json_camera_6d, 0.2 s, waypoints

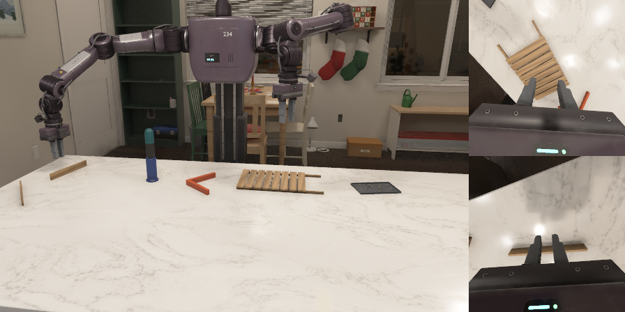R -721 -4 1502, 0 96 30, 37 -28 89, 18. L 179 -128 1253, 0 96 29, -70 21 -68, 38. Base. Camera 1273, 0 -95 -30
{"right": {"position": [-0.721, -0.004, 1.502], "rotation": [-0.930, -0.107, 0.352, 0.368, -0.276, 0.888], "gripper": 0.018}, "left": {"position": [0.179, -0.128, 1.253], "rotation": [0.716, 0.205, -0.667, -0.698, 0.210, -0.684], "gripper": 0.038}, "base": [0.000, 0.000, 0.000]}

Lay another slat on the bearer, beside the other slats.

{"right": {"position": [-0.717, -0.003, 1.503], "rotation": [-0.874, -0.142, 0.465, 0.486, -0.260, 0.834], "gripper": 0.018}, "left": {"position": [0.178, -0.128, 1.253], "rotation": [0.716, 0.206, -0.667, -0.698, 0.210, -0.684], "gripper": 0.038}, "base": [0.000, 0.000, 0.000]}
